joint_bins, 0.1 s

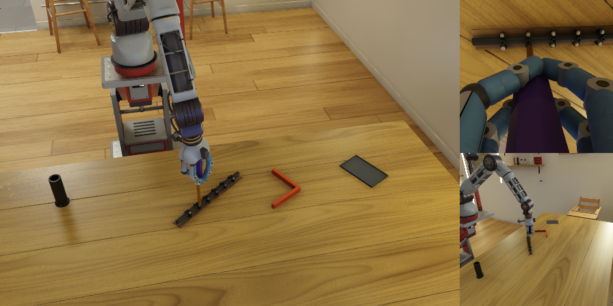R joints -12 49 98 9 33 -123, 773 146 155, -2 9 -100, -61 79 8, 0, tips 22 0 143, 18 9 146, -18 4 143, -18 -6 145. Torso joints 531. Base. Camera 1806 4 1125, -74 17 -64, 22 98 1

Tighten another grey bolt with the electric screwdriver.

128 129 127 128 128 128 0 128 128 128 128 128 128 128 128 128 128 128 128 128 128 128 128
